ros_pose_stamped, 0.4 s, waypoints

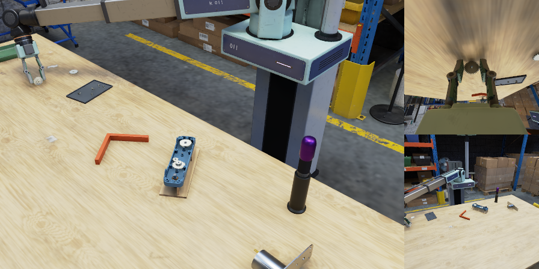R 594 -672 25, 8 40 -91, -98 19 -1, 35. Base. Camera 1170 742 753, -59 -56 -58, -69 73 0
pose: {position: {x: 0.5944, y: -0.6724, z: 0.0252}, orientation: {x: -0.624, y: 0.753, z: 0.132, w: 0.164}}
gripper: {position: 0.0347}
base: {forward: 0.0000, left: 0.0000, turn_left: 0.000}

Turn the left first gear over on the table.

pose: {position: {x: 0.5928, y: -0.6800, z: 0.0234}, orientation: {x: -0.634, y: 0.767, z: 0.059, w: 0.076}}
gripper: {position: 0.0308}
